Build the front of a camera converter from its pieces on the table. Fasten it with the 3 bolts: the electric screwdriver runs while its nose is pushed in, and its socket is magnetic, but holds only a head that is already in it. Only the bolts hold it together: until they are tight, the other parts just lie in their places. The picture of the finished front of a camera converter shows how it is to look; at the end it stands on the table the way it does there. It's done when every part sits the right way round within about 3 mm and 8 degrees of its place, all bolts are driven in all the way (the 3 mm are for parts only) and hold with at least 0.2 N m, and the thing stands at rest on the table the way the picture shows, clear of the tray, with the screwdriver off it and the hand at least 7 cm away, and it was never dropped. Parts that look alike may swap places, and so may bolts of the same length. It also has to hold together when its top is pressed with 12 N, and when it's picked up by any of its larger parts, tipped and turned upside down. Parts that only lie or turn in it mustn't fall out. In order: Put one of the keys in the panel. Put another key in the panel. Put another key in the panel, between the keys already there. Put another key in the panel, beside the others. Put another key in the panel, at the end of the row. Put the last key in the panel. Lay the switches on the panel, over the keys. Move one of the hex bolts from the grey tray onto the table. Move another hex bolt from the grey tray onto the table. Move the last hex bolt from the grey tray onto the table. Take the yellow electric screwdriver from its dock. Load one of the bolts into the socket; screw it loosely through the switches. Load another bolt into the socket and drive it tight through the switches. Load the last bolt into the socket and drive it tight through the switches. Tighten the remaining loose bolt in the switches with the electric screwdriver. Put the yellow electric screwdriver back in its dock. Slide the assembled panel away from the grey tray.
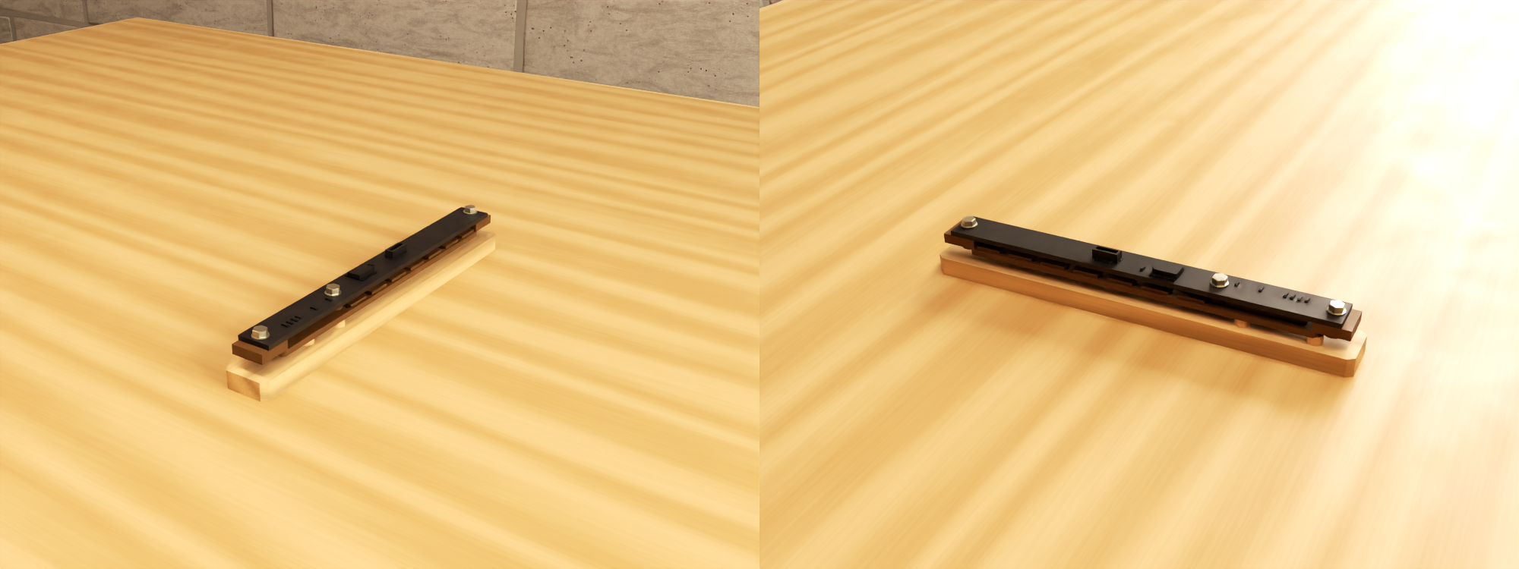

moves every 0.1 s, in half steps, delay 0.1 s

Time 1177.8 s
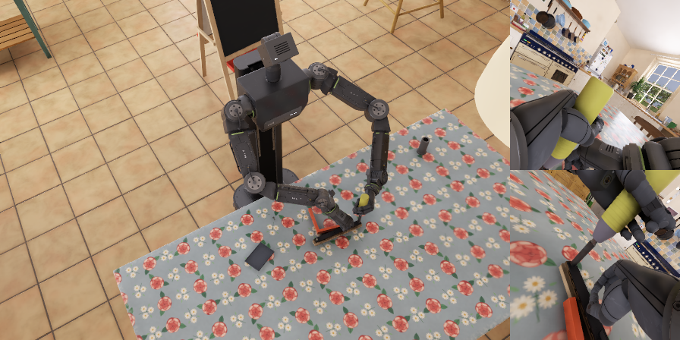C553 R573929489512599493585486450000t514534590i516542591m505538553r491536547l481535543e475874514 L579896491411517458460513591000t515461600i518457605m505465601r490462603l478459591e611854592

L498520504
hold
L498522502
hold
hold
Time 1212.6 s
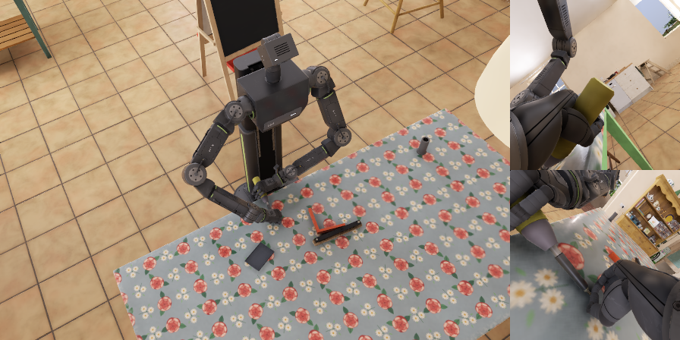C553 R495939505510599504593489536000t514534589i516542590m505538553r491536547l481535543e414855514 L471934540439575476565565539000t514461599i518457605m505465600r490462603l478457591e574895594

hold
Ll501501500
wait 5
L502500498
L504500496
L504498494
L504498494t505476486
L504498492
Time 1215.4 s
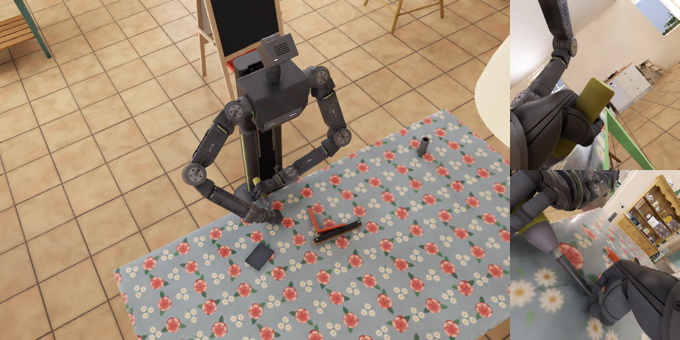C553 R495939504510599504593489536000t514534590i516542590m505538553r491536547l481535543e414855514 L471934539439575475565565538000t515461599i518457605m505465600r490462603l478456591e574895594

R500490506 L502496504
R500484504t501505498 L500492506
R500480502i501496498m500500501r500500501 L498490510
R500480502i501495497 L495484516
R500482502r500499500 L493478520
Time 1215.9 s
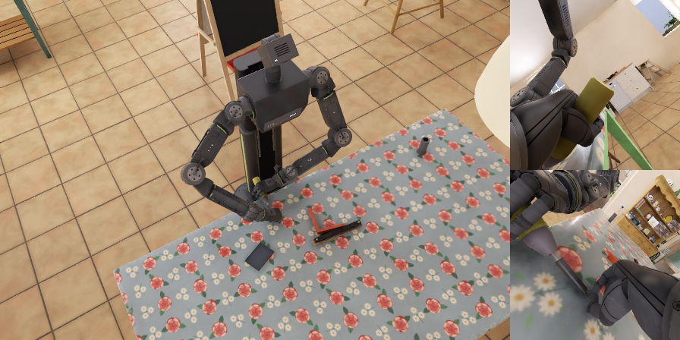C553 R495936505510599504593489536000t514534590i516542591m505538553r491536547l481535543e412854514 L471934540439575476565565539000t514461599i518457605m505465600r490462603l477458591e574894594

R500486502m500500499r500500499 L491470524500500500500
R500490502m500500499 L491466524
R500492502 L493466520
L493472516
L496482510
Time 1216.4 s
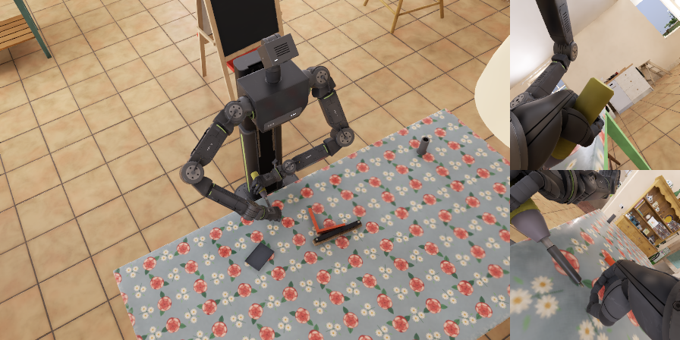C553 R495933505510599504593489536000t514534590i516542591m505538553r491536547l481535543e412852514 L469928544439575476565565539000t514461599i518457605m505465600r490462603l477458591e577892592

hold
hold
hold
hold
hold
hold
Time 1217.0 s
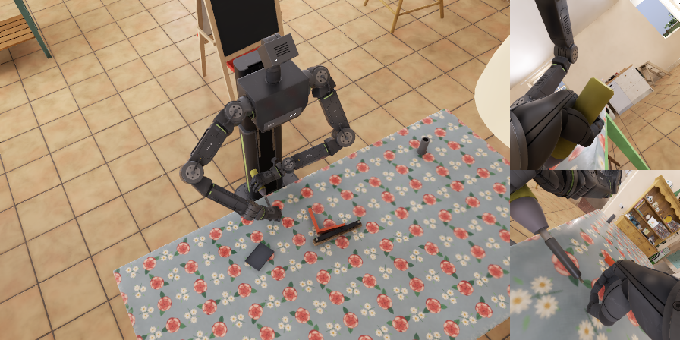C553 R495933505510599504593489536000t514534590i516542591m505538553r491536547l481535543e411852514 L468926545439575476565565539000t514461599i518457605m505465600r490462603l477458591e578891590

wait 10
Ll501500500
hold
hold
hold
hold
hold
Ll499500500
hold
hold
Ll501501500
hold
hold
hold
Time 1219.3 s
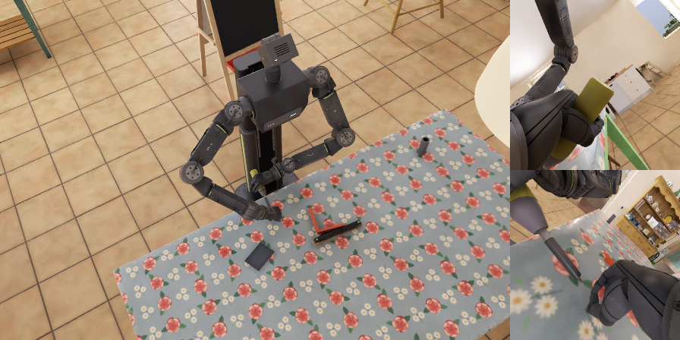C553 R495933505510599504593489536000t514534590i516542591m505538553r491536547l481535543e411852514 L468926545439575476565565539000t514461599i518457605m505465600r490462603l478457591e578891590

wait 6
Li498525486
hold
hold
Ll500501500
hold
hold
Ll501502499
hold
hold
hold
hold
Ll500500501
hold
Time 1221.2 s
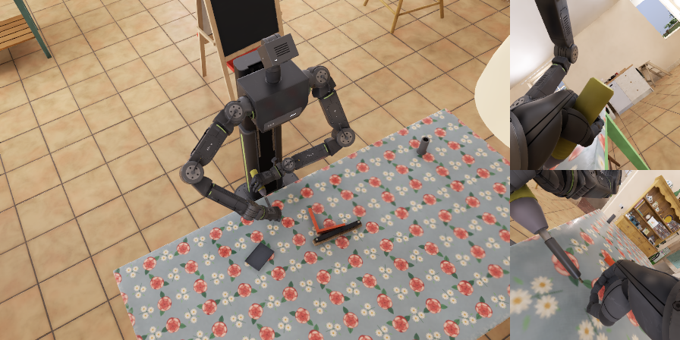C553 R495933505510599504593489536000t514534590i516542591m505538553r491536547l481535543e411852514 L468926545439575476565565539000t515461599i518457606m505465600r490462603l478458591e578891590

Ll500501500
Ll501503499
Lt504476486
hold
Ll502502499
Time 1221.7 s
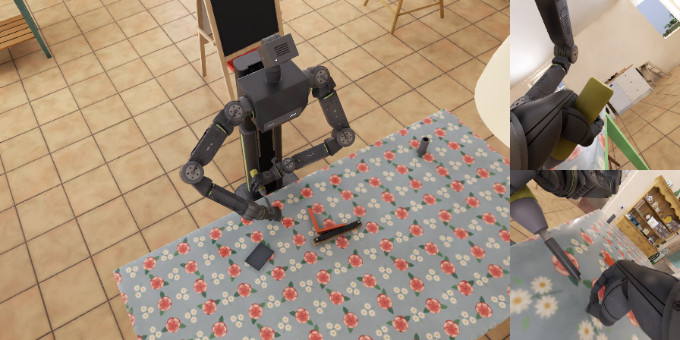C553 R495933505510599504593489536000t514534590i516542591m505538553r491536547l481535543e411852514 L468926545439575476565565539000t514461600i518457606m505465600r490462603l477458591e578891590

hold
hold
hold
Ll501501500
hold
hold
Ll501502499
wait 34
R502492502
R500476504
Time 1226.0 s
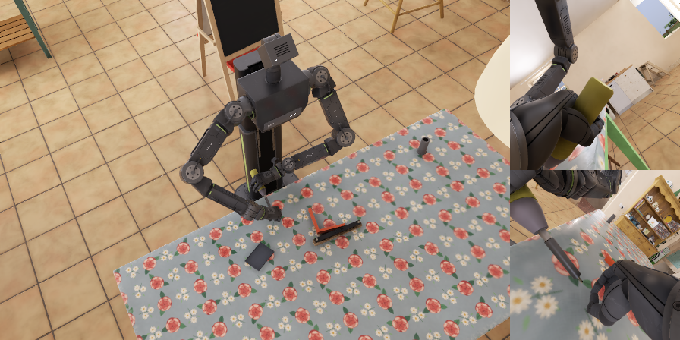C553 R495933505510599504593489536000t514534590i516542591m505538553r491536547l481535543e411852514 L468926545439575476565565539000t514461600i518457606m505466600r490462603l478458591e578891590

R498454500
R494428488
R489414468498500502500e480458501
R484414439498500504500
R477424417 L504494500t504477486
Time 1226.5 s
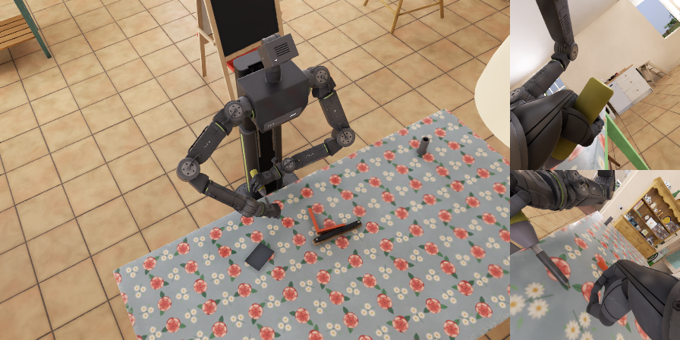C553 R494922502510599504593489536000t514534590i516542591m505538553r491536547l481535543e408847515 L468926545438575476565565539000t514461600i518457606m505466600r490462603l478458591e578891590

R471434405500500506500 L512488494502498502500
R471440405498500506500 L522480487506494506500
R475446415 L537470475512490512500
R478456429498500504500 L551460462515486519500
R484468449 L564448450519482523500
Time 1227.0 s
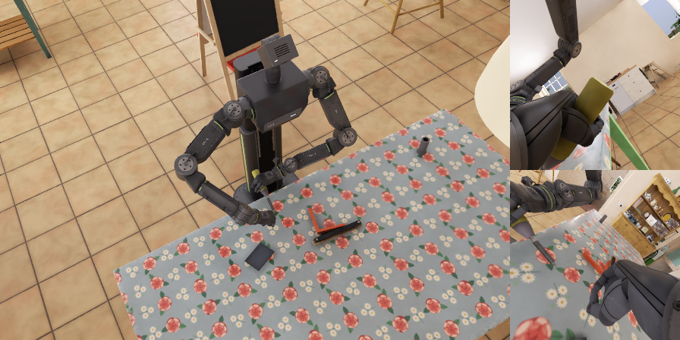C553 R487908482507600502593493536000t514534590i516542591m505538553r491536547l481535543e408842513 L471923542437574477561566543000t514461599i518457606m505466600r490462603l478458591e580890591

R489478468 L574440444523478527500
R494486486498500502500 L578434443525476529500
L578432443525476529500
L574432440525478529500
L574434440525478529500
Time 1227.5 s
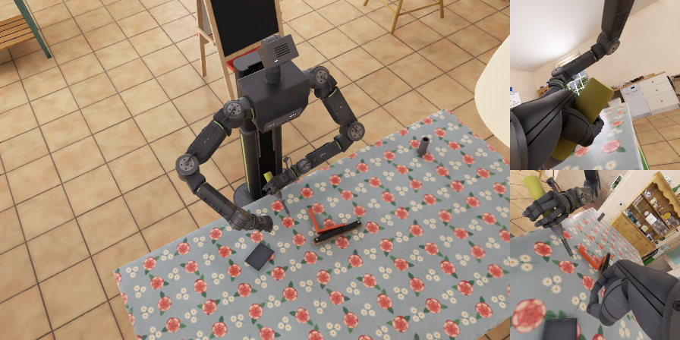C553 R485903475505600502593495536000t514534590i516542591m505538553r491536547l481535543e410841512 L487910530426564479539566564000t514461599i518457606m505466600r490462603l478458591e589887595

L574440438525478529500
L578446439525476529500
L582450437525476529500
L584452437523476529500
L586456435523476529500
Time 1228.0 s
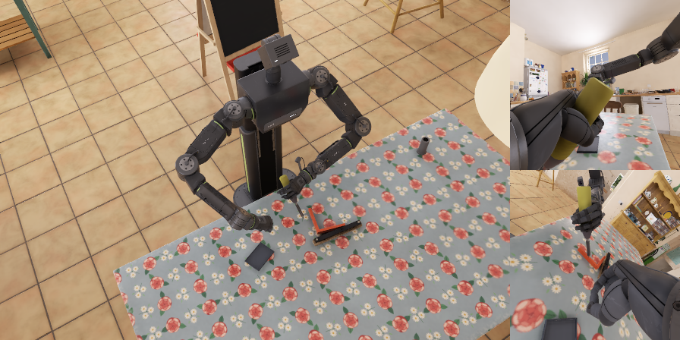C553 R485903475505600502593495536000t514534590i516542591m505538553r491536547l481535543e410841512 L503897515417551477512557581000t514461599i518457606m505466600r490462603l478458591e595882596

L586460433525476529500
L586464431525476529500
L588470431525476529500
L590472431525476529500
L590476433525476529500
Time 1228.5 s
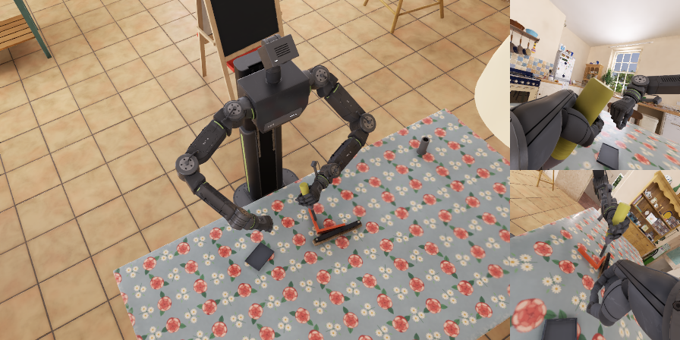C553 R485903475505600502593495536000t514534590i516542591m505538553r491536547l481535543e410841512 L522888499412536470486540591000t514461599i518457606m505466600r490462603l478458591e599877594

L590478433525476527500
L586482433525478527500
L574496436521480523500
L556512446517484519500
L531528465
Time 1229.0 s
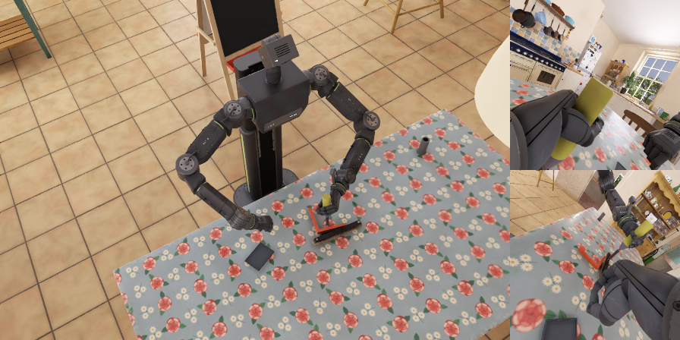C553 R485903475505600502593495536000t514534590i516542591m505538553r491536547l481535543e410841512 L541884483411523461464516592000t514461599i518457606m505466600r490462603l478458591e602869589

L513532480
hold
hold
hold
hold
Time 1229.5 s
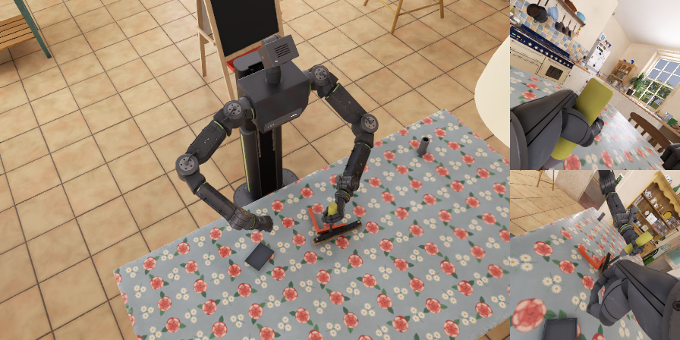C553 R485903475505600502593495536000t514534590i516542591m505538553r491536547l481535543e410841512 L545889477411521459460511591000t514461599i518457606m505466600r490462603l478458591e599870586

hold
hold
L500498504
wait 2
L500498502502500500500
hold
R502500504
R504506512
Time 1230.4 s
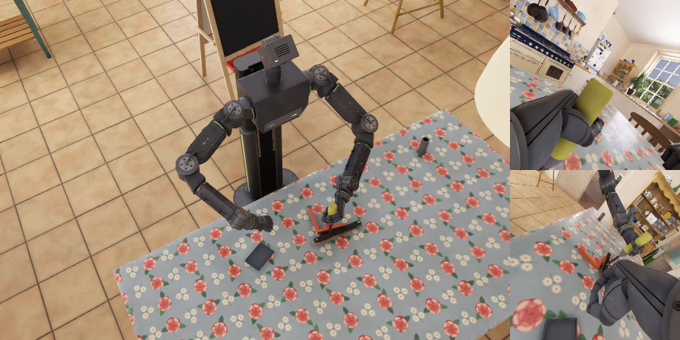C553 R485903475505600502593495536000t514534590i516542591m505538553r491536547l481535543e410841512 L545890477411521459460510591000t514461599i518457606m505466600r490462603l478458591e599870585

R507514524
R515530545502500498500
R520544561502500496500
R525558579502500496500
R527568589502500496500
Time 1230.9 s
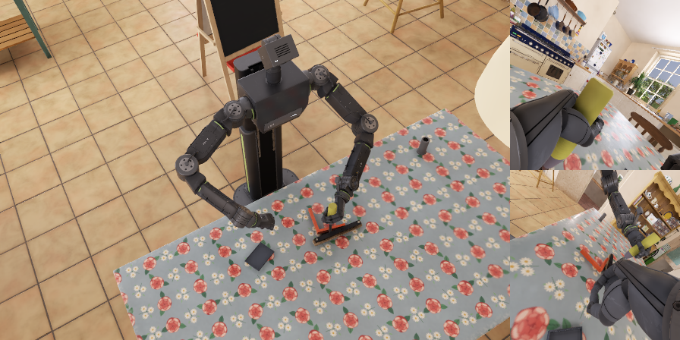C553 R487908481506600502593494536000t514534590i516542591m505538553r491536547l481535543e409843513 L545890477411521459460510591000t514461599i518457606m505466600r490462603l478458591e599870585

R529574593502500494500
R533576589502502494500
R548564562502510494500
R567546528500520496500e543528479
R584524487500530496500
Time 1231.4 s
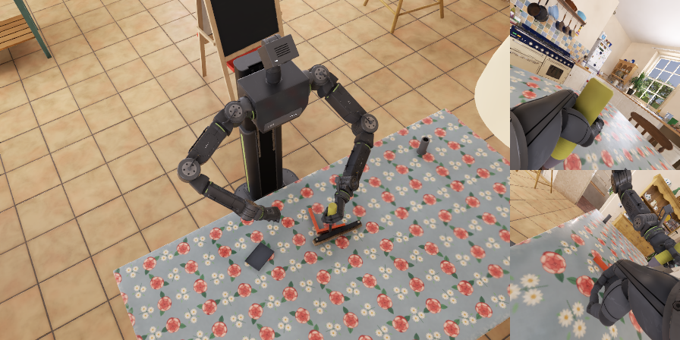C553 R495924499509599504593490534000t514534590i516542591m505538553r491536547l481535543e410849514 L545890477411521459460510591000t514461599i518457606m505466600r490462603l478458591e599870585

R593506457500536498500 L502498504i498525486
R598494439500540498500
R600490431498540498500e581502461
R600488429498542496500 L500496504
R600488427496542498500
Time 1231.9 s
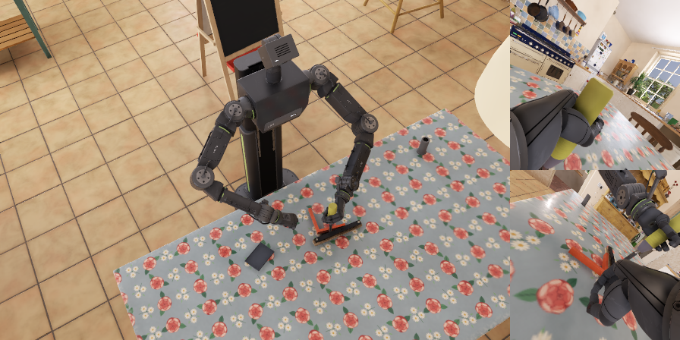C553 R515927490512599503599488509000t514534590i516542591m505538553r491536547l481535543e424853507 L545890477411521459460510591000t514461599i518457606m505466600r490462603l478458591e599870585

R600488427498542498500
R600488427498542498500
R592492433498540498500
R580500441496536498500
R551514458496524498500
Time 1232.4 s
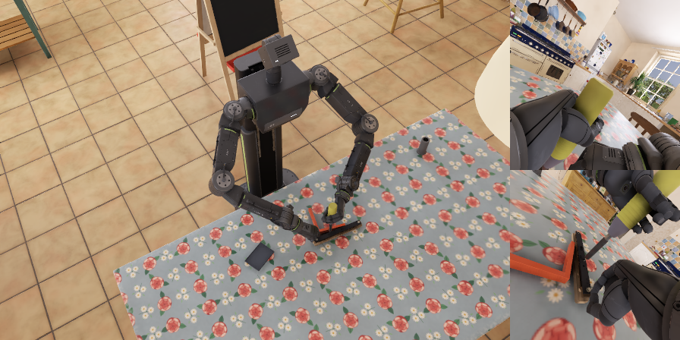C553 R537926474513599499597487479000t514534590i516542591m505538553r491536547l481535543e445853501 L545890477411521459460510591000t514461599i518457606m505466600r490462603l478458591e599870586

R527524477e546516504
R508520490
hold
R498502500498502500500 Ll501502499
hold
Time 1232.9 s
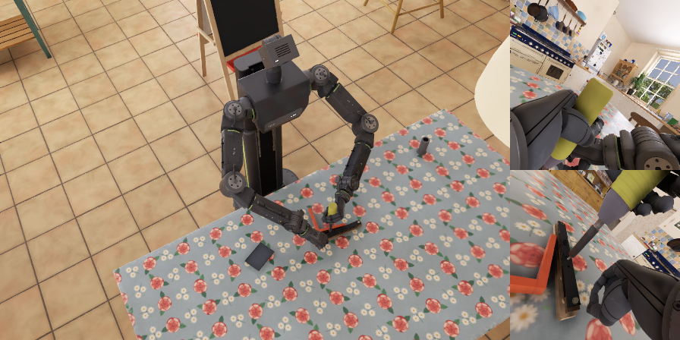C553 R544930469514599497594486469000t514534590i516542591m505538553r491536547l481535543e453856501 L545890477411521459460510591000t514461599i518457606m505466600r490462603l478458591e599870586

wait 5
Ll500501500
hold
hold
Lt505477487l501502499
hold
hold
hold
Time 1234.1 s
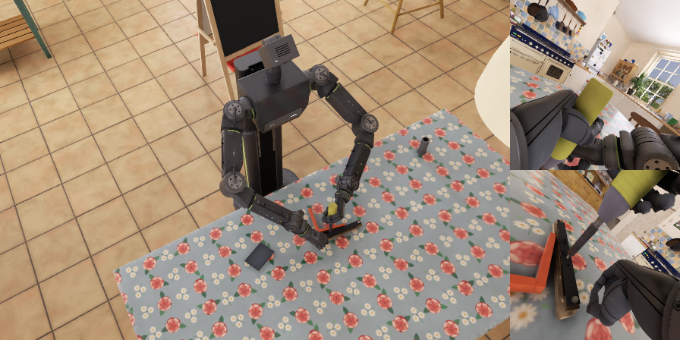C553 R543930468514599496594486468000t514534590i516542591m505538553r491536547l481535543e453856501 L545890477411521459460510591000t514461600i518457606m505466600r490462603l477459591e599870586

Ll501501500
hold
hold
hold
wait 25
Ll502502499
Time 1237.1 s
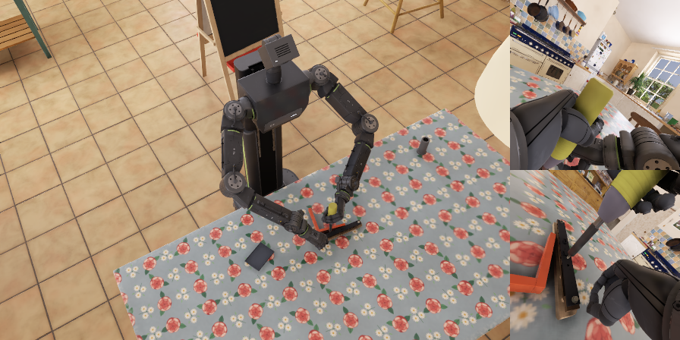C553 R543930468514599496594486468000t514534590i516542591m505538553r491536547l481535543e453856501 L545890477411521459460510591000t514461600i518457606m505466600r490462603l477458591e599870586

hold
hold
Ll501501499
hold
Ll500501500
Ll499500500
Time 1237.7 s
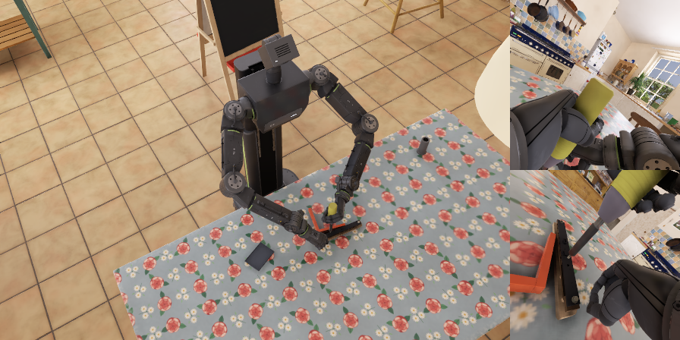C553 R543930468514599496594486468000t514534590i516542591m505538553r491536547l481535543e453856501 L545890477411521459460510591000t514461600i518457606m505466600r490462603l478458591e599870586

Lt505477486
Ll501501499
hold
hold
hold
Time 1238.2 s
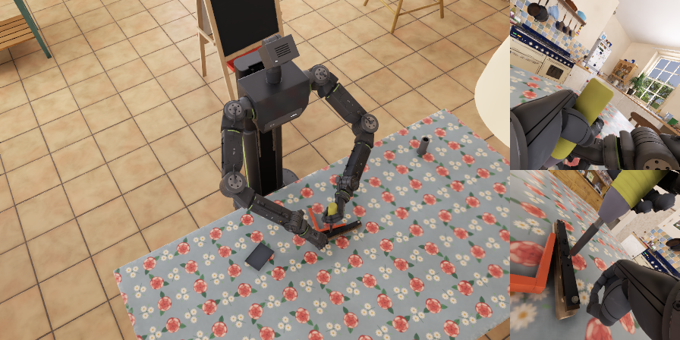C553 R543930468514599496594486468000t514534590i516542591m505538553r491536547l481535543e453856501 L545890477411521459460510591000t514461599i518457606m505466600r490462603l478458590e599870586

Ll499500500
hold
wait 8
L496500498
L494504494
L492506490
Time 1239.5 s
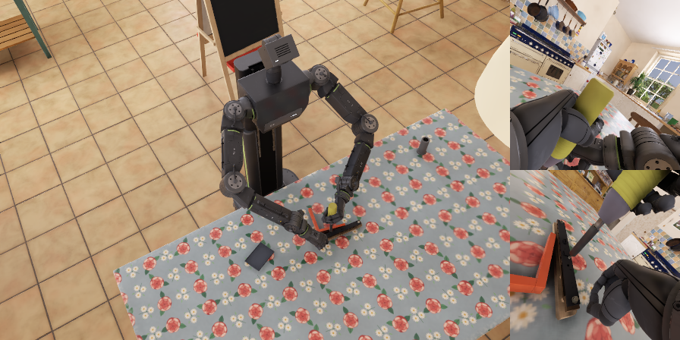C553 R543930468514599496594486468000t514534590i516542591m505538553r491536547l481535543e453856501 L545890477411521459460510591000t514461599i518457606m505466600r490462603l477458590e599870585

L494506492
L496502496
L498500500
hold
hold
Ll501500500
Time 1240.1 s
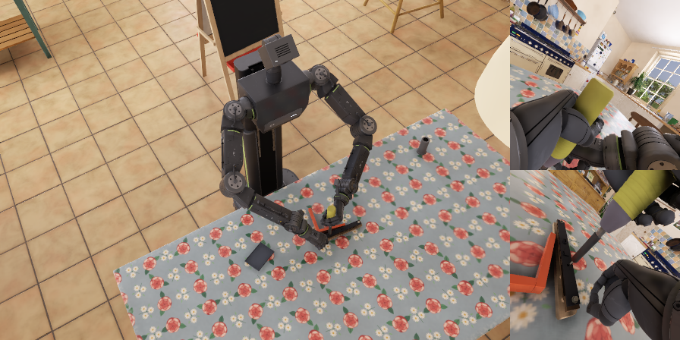C553 R543930468514599496594486468000t514534590i516542591m505538553r491536547l481535543e453856501 L544891475411521459460510591000t514461599i518457606m505466600r490462603l477458590e597870583

hold
hold
hold
Ll499500500
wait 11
Ll501501500
hold
hold
Ll500501500
hold
hold
hold
hold
hold
hold
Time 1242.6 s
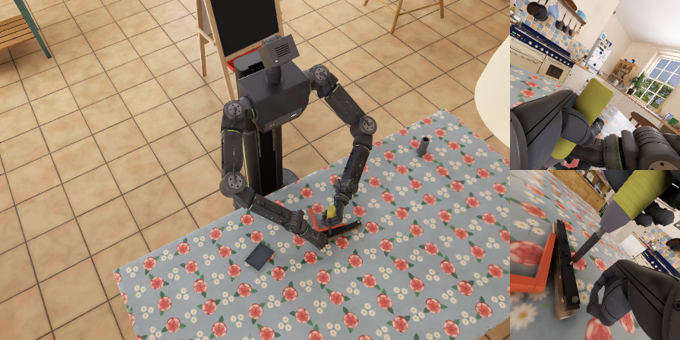C553 R543930468514599496594486468000t514534590i516542591m505538553r491536547l481535543e453856501 L544891475411521459460510591000t514461599i518457606m505466600r490462603l477457591e597870583

hold
hold
hold
hold
hold
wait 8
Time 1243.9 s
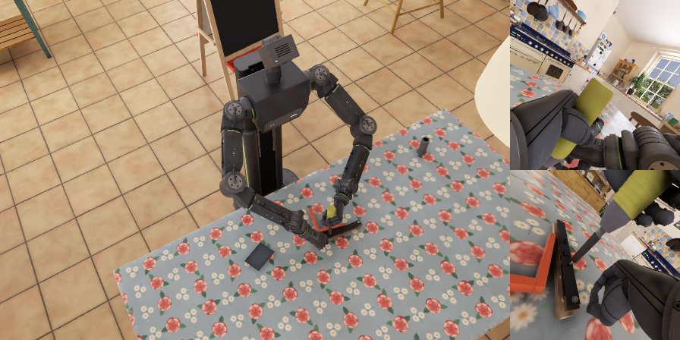C553 R543930468514599496594486468000t514534590i516542591m505538553r491536547l481535543e453856501 L544891475411521459460510591000t514461599i518457606m505466600r490462603l477457591e597870583

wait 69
Ll501502499
hold
hold
Ll501500500
hold
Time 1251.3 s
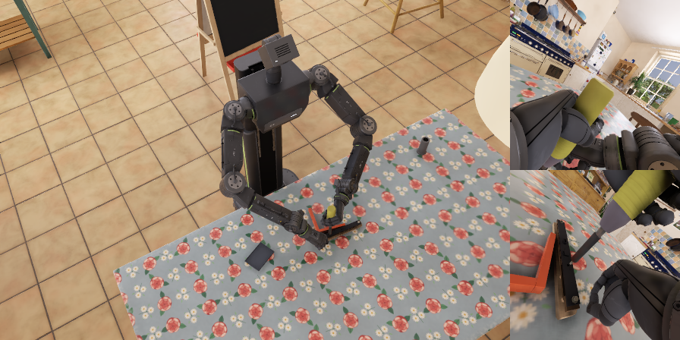C553 R543930468514599496594486468000t514534590i516542591m505538553r491536547l481535543e453856501 L544891475411521459460510591000t514461599i518457606m505466600r490462603l478458590e597870583

hold
Ll499500500
hold
hold
hold
Ll501501500
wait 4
L498496504
L496496504
L496496506
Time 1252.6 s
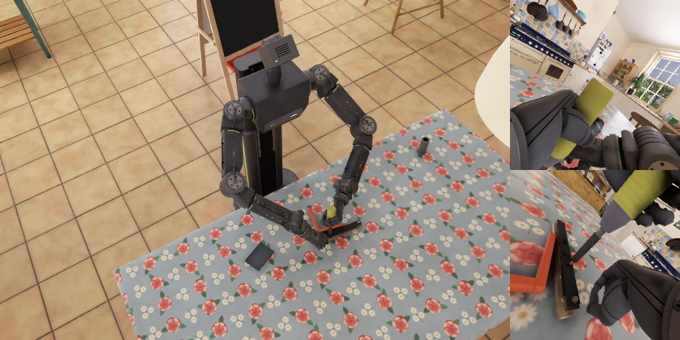C553 R543930468514599496594486468000t514534590i516542591m505538553r491536547l481535543e453856501 L544891475411521459460510591000t514461599i518457606m505466600r490462603l478457591e597870583

L496498506
hold
Ll500501500
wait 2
Ll500502499
hold
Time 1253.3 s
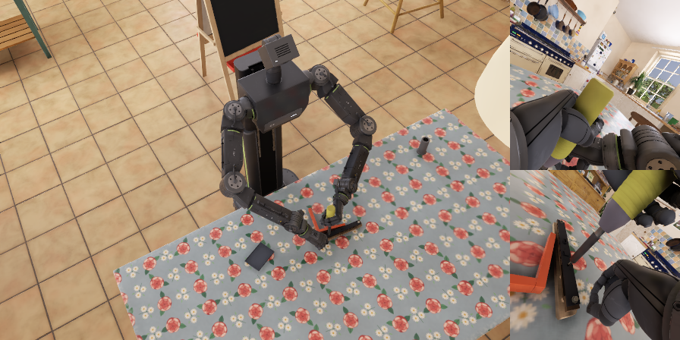C553 R543930468514599496594486468000t514534590i516542591m505538553r491536547l481535543e453856501 L543892476411521459460510591000t514461599i518457606m505466600r490462603l477457591e597871584

Ll501502499
Ll501501500
hold
hold
hold
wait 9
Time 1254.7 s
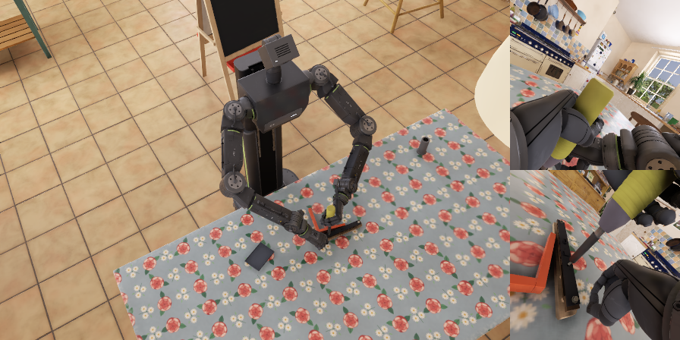C553 R543930468514599496594486468000t514534590i516542591m505538553r491536547l481535543e453856501 L543891476411521459460510591000t514461599i518457606m505466600r490462603l477458591e597871584

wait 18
Lt505477487
hold
hold
hold
hold
Ll501502499
hold
hold
Ll501501500
hold
hold
hold
hold
hold
hold
hold
